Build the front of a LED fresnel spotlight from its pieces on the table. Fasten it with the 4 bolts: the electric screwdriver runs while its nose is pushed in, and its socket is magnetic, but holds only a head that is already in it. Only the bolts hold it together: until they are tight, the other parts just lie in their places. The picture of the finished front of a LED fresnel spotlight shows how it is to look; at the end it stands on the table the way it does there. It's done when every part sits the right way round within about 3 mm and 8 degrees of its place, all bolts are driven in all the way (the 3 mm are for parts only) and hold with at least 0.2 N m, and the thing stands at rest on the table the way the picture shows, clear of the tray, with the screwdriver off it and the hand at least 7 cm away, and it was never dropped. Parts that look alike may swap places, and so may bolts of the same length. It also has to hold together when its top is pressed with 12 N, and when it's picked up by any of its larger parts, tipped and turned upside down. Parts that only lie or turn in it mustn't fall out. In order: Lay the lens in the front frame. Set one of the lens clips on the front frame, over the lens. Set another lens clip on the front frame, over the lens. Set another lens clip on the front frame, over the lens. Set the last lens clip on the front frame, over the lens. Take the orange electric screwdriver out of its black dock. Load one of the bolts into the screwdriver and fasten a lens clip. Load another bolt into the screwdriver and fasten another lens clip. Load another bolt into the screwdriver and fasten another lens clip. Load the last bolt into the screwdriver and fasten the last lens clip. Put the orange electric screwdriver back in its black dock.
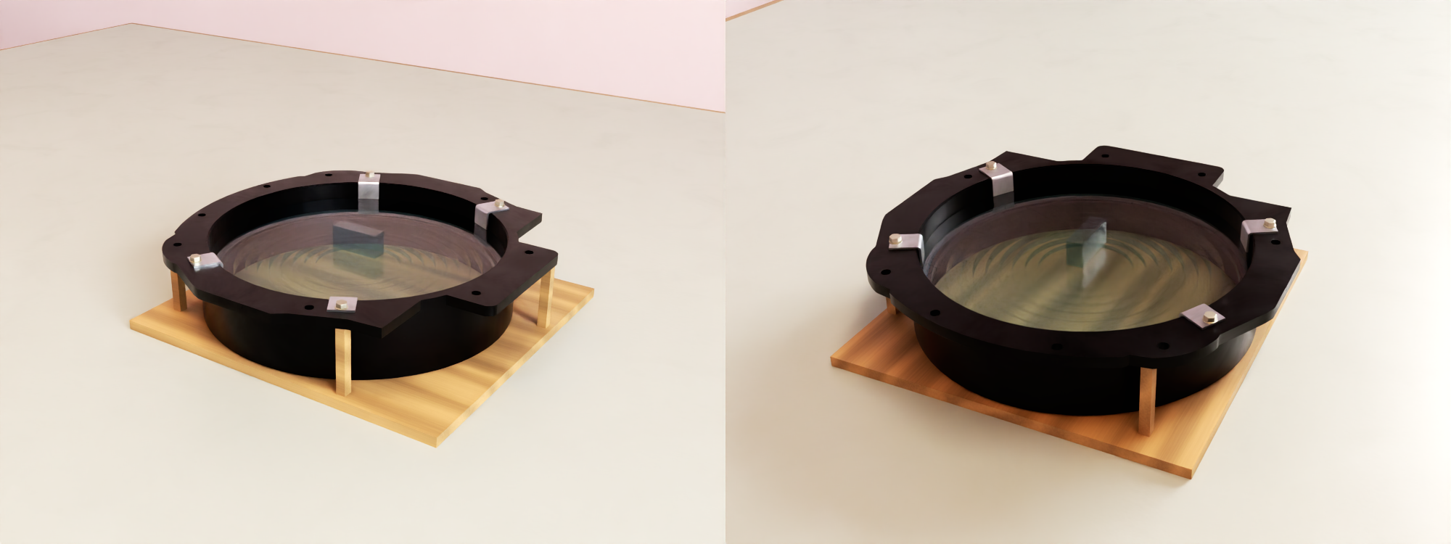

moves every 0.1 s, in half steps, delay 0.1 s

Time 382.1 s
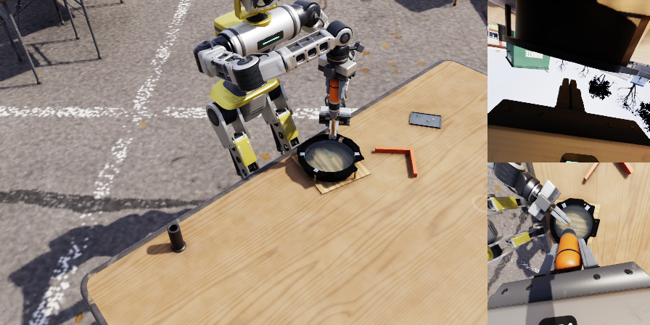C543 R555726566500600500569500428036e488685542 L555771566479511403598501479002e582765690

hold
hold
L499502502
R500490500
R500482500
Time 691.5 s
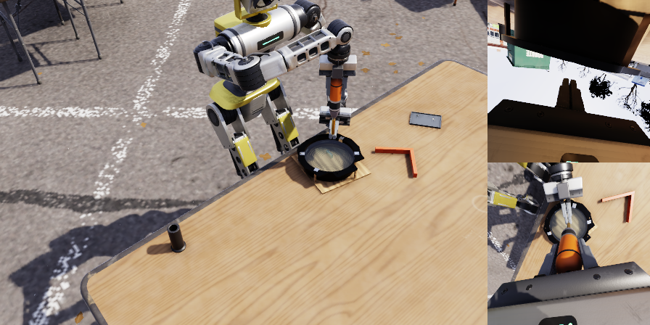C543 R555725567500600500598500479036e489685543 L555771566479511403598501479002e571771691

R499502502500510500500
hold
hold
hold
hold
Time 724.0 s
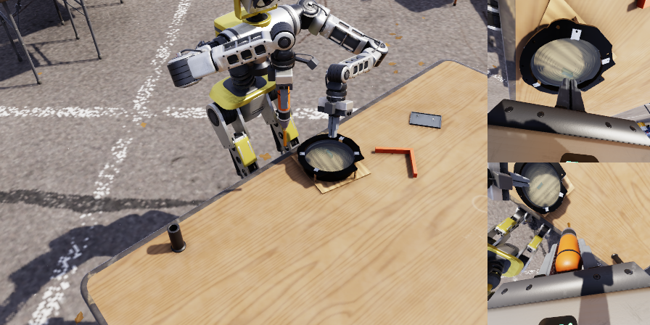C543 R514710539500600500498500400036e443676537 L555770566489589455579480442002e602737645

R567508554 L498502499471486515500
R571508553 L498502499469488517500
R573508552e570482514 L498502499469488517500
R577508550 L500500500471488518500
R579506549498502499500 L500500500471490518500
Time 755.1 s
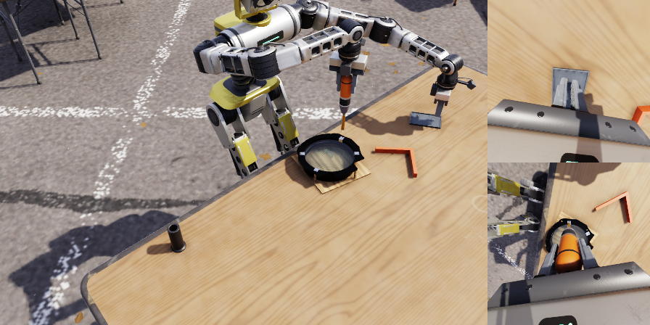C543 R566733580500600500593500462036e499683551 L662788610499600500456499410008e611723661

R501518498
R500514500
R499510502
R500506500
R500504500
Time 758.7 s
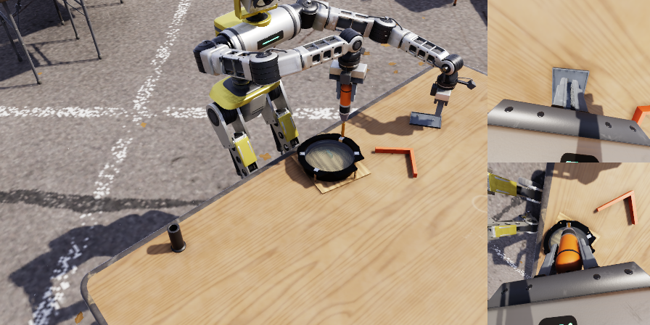C543 R566740579500600500593500462036e500687550 L662788610499600500456499410008e611723661

hold
hold
hold
hold
hold
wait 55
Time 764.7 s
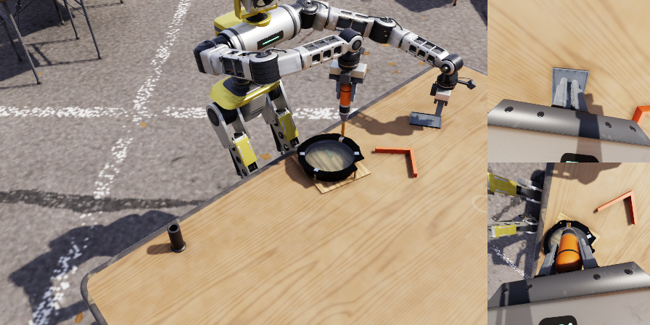C543 R566740580500600500593500462036e500687550 L662788610499600500456499410008e611723661

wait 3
R500500500
R500496500
R500494500
hold
hold
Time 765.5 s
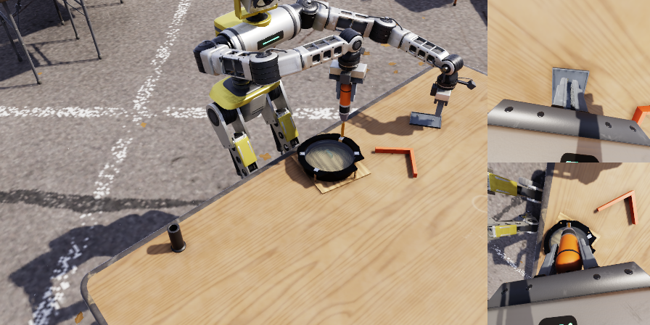C543 R566740579500600500593500462036e500687550 L662788610499600500456499410008e611723661

R500496500
hold
hold
hold
hold
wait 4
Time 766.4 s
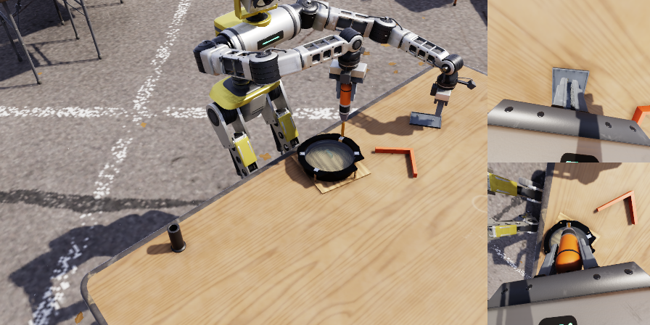C543 R566740579500600500593500462036e500686550 L662788610499600500456499410008e611723661

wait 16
R500500500
R500504500
hold
hold
hold
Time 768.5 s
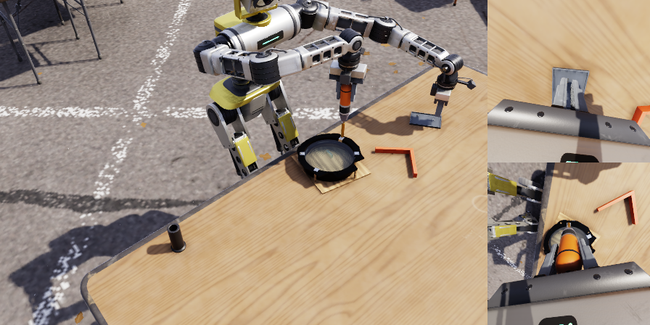C543 R566740579500600500593500462036e500687550 L662788610499600500456499410008e611723661

hold
hold
hold
R500500500
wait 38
R500502500
R500506500
R500510500
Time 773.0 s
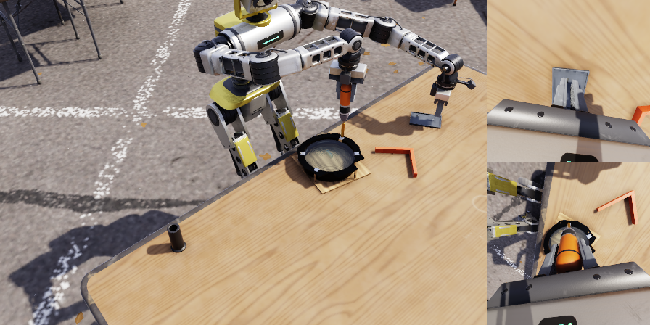C543 R566740579500600500593500462036e500687550 L662788610499600500456499410008e611723661

hold
R500508500
R500510500
hold
R500508500
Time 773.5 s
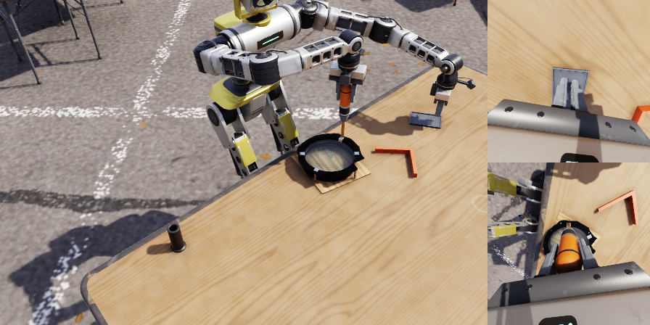C543 R566741579500600500593500462036e500687550 L662788610499600500456499410008e611723661

R500510500
hold
R500510500
hold
R500510500
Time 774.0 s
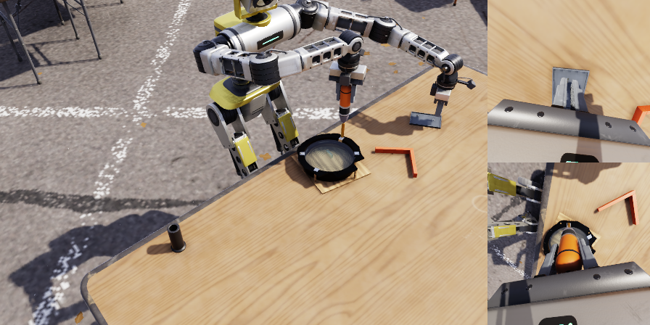C543 R566741579500600500593500462036e500687550 L662788610499600500456499410008e611723661

hold
R500510500
hold
hold
hold
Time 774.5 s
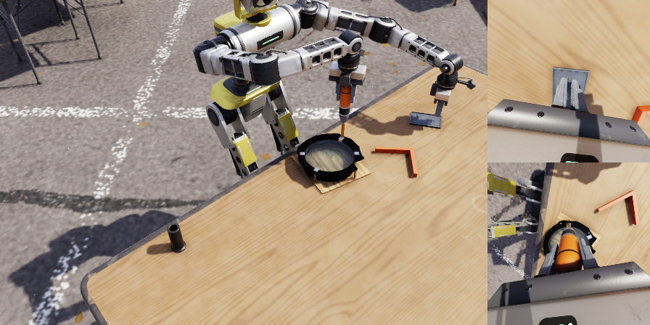C543 R566742579500600500593500462036e500687550 L662788610499600500456499410008e611723661

hold
hold
R500510500
hold
hold
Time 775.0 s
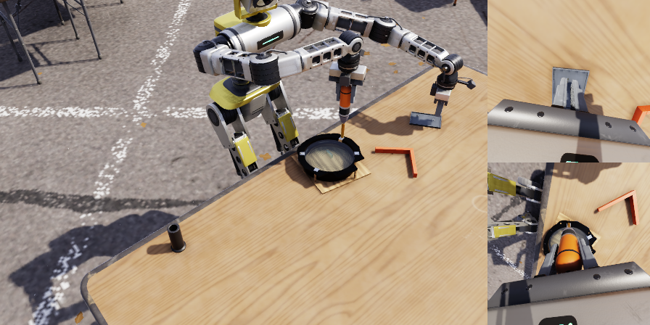C543 R566742579500600500593500462036e500688550 L662788610499600500456499410008e611723661

hold
R500510500
hold
hold
hold
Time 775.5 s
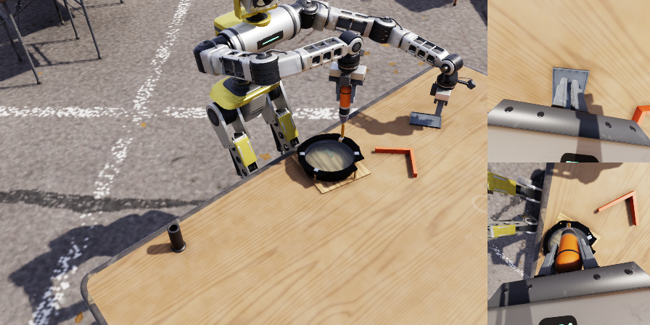C543 R566742580500600500593500463036e500688550 L662788610499600500456499410008e611723661

hold
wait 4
Re503538492
R500504500
R500496500
R500486500
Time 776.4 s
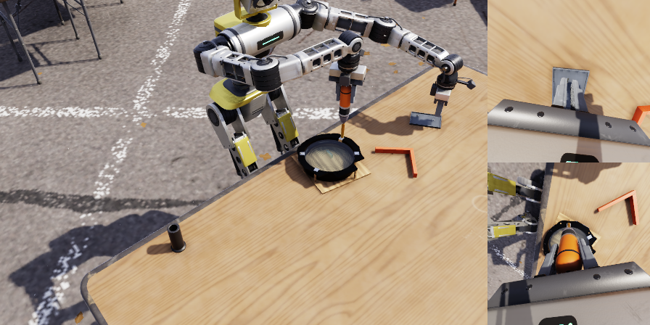C543 R566742580500600500593500462036e500692549 L662788610499600500456499410008e611723661

R499480502
R497466500
R499456502
R500460500
R500470500
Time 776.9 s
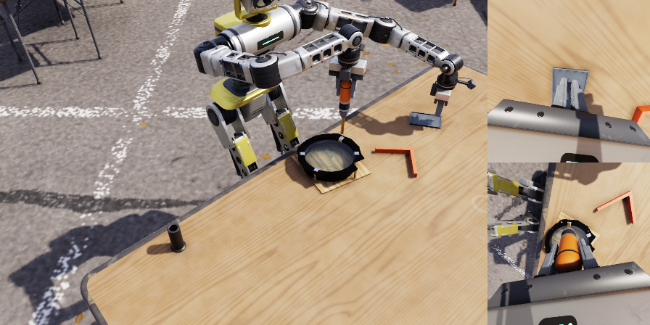C543 R566735580500600501593500462036e500689550 L662788610499600500456499410008e612723661

R500480500
hold
hold
hold
hold
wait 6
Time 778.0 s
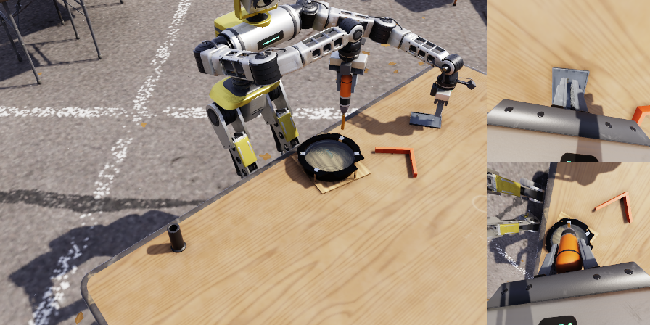C543 R566731580500600500593500462036e500687550 L662788610499600500456499410008e611723661

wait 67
L500504500
L500512503500502500500
L500520503500504500500
L500526503500504500500
L500524500
L500520500
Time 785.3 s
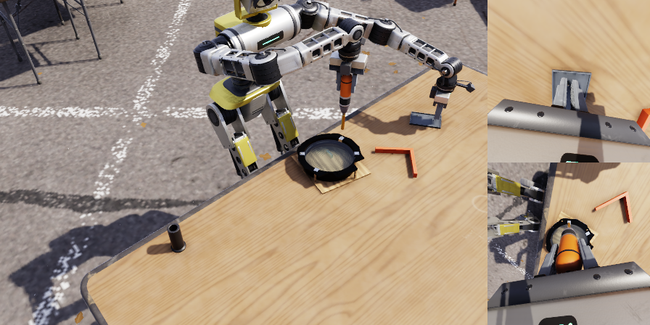C543 R566731580500600500593500462036e500687550 L662792610499600500454499411008e611725660

L499514502
L500510500
L500506500
L500502500
hold
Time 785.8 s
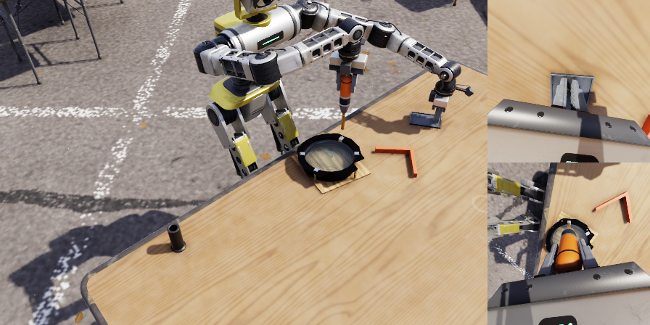C543 R566731580500600500593500462036e500687550 L662795611499600500454499411008e610726659

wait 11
L500500500500502500497
hold
L500500500500500500497
L500500500500500500497
hold
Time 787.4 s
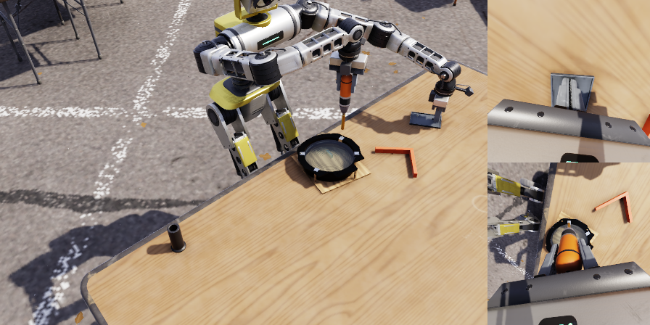C543 R566731580500600500593500462036e500687550 L662795611499600500453500412002e610726659

hold
hold
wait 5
L500496500
L500490500
L502482501
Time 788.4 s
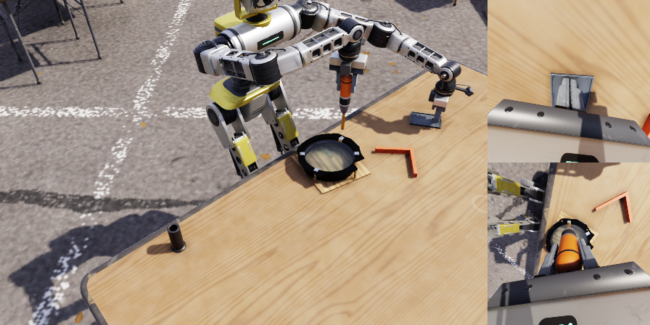C543 R566731580500600500593500462036e500687550 L662795611499600500453499412002e610726659

L502472501
L499472502
L499478502
L500486500
hold
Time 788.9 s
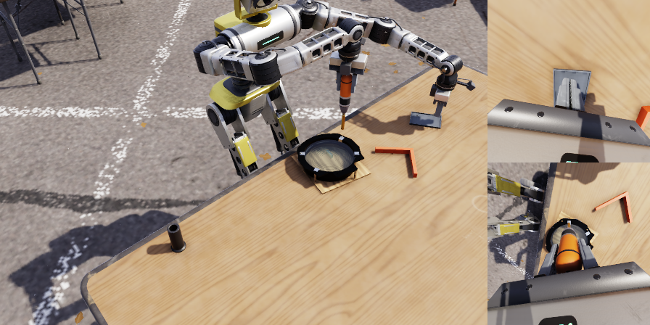C543 R566731580500600500593500462036e500687550 L662789611499600500453499412002e611723661

hold
hold
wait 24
R500492500 L498494499500498500500
R498486499500504500500 L496486495497496500500
R497482498500512500500 L488480483493492502500
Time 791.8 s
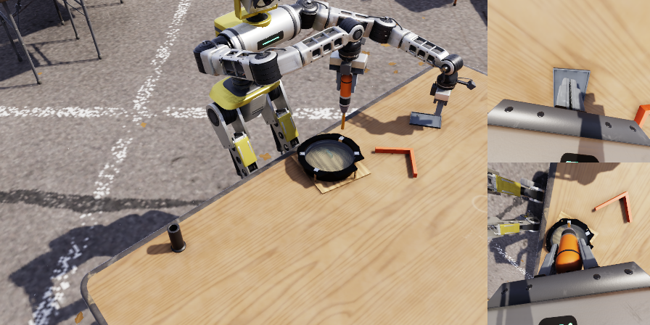C543 R566731579500600501593500462036e500686551 L662788610499600500454499411002e612723661

R494478495500518500500 L478478473488486503500
R493478492500526500500 L468478460484478505500
R492480491500532500500 L460480454481472508500
R490482490500534500500 L454482452480472510500
R490482490500534500500 L451482452477472510500
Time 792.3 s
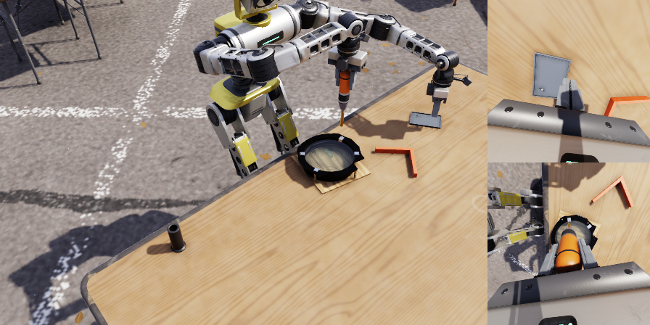C543 R564726578500600501582500442036e499684550 L654782601496599486472485405002e612723665

R490482490500534500500 L452484455479472511500
R490484490500536500500 L450484456479472511500
R490484487500536500500 L448486457479472514500
R489482489500534500500 L446486458478474516500
R490482490500534500500 L445488463479474517500
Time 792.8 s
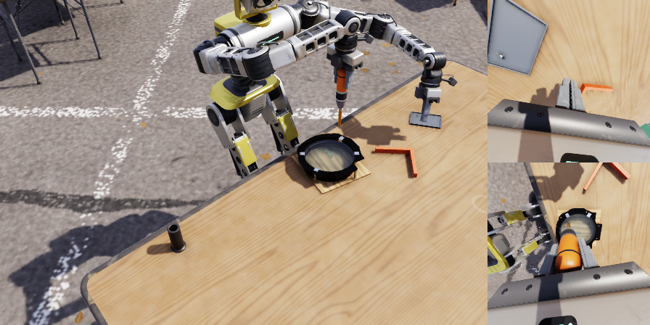C543 R561722575500600501558500419036e495681549 L640778589492593465500465406002e612725672

R490484490500534500500 L444488464481474518500
R490486487500534500500 L443488466481474518500
R490484487500536500500 L443490469481476518500
R489484489500536500500 L441490472481478518500
R489484489500534500500 L441490472481478521500
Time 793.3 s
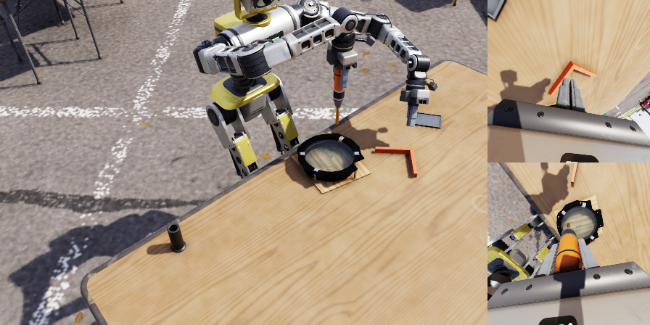C543 R559719572500600501532501405036e492678548 L626775580488585448526452416002e611728678

R487486487499532502500 L440490473480478522500
R489486489499532502500 L438492475482478524500
R489488489500532500500 L437492476482478524500
R489490489500530500500 L437492476482480524500
R492492491500522500500 L436494481482480526500
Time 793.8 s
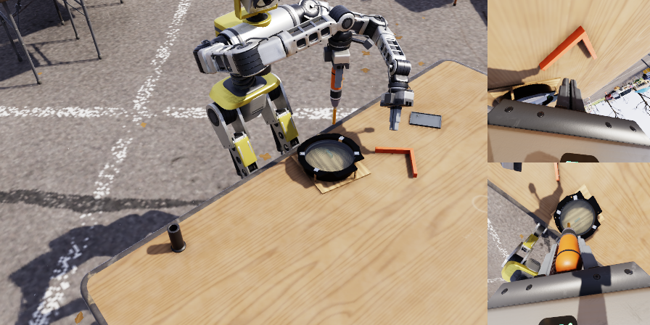C543 R555715568500600501498501400036e489676547 L608772572484570430555447435002e609731682

R495494496500514500500 L437496484481482528500
R497496498 L438496485481482528500e491514511
R498496499500502500500 L435494485483484528500
L436494488483486528500
L436498491482486529500
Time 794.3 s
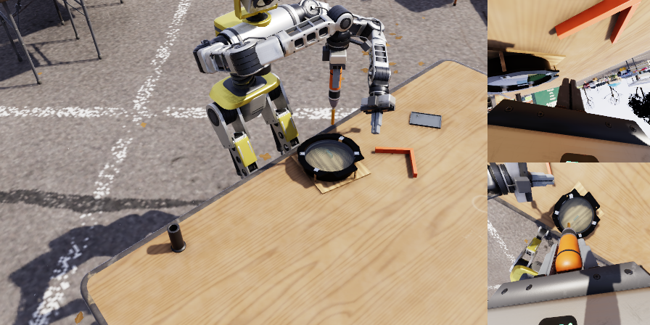C543 R554715567500600501488501401036e487675546 L591771568481553417577456454002e607736685

L436498491484486531500
L435498492484488531500
L434498494482490529500
L435498495484490531500
L438500498484490531500
